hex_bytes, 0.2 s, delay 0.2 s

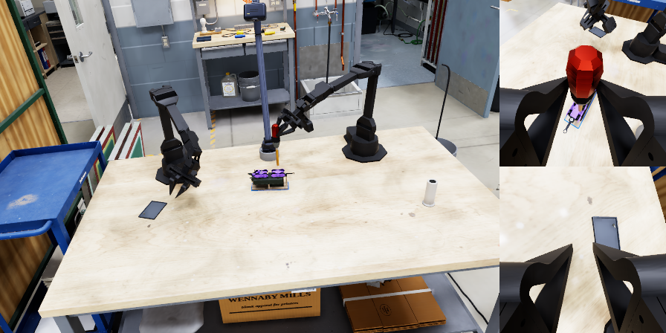R -396 912 1318, -53 81 -25, -83 -43 36, 24. L 50 742 1465, -76 57 -32, -39 0 92, 30. Camera 1003, -5 52 85, 100 9 0

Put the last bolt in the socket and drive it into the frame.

86A8C08C17D8689C10960800800800800800800B2C
